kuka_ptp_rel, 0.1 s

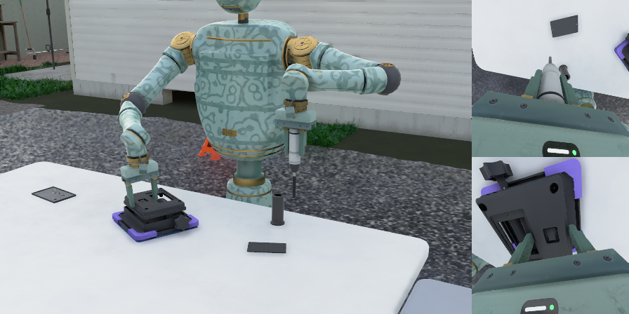R joints 55 18 -67 69 89 -103 15, 497 -118 93, -6 4 -100, 88 -47 -7, 70. L joints 58 76 -57 127 120 -114 86, 350 343 285, 0 0 -100, 0 -100 0, 34. Torso joints 407. Base. Camera 1796 974 742, -83 -48 -29, -50 87 -1

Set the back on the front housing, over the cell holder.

R: PTP_REL {A1 -0.49, A2 0.01, A3 0.03, A4 -0.20, A5 -0.92, A6 1.16, A7 -0.71}
R: GRIP(50.0)
L: GRIP(0.0)
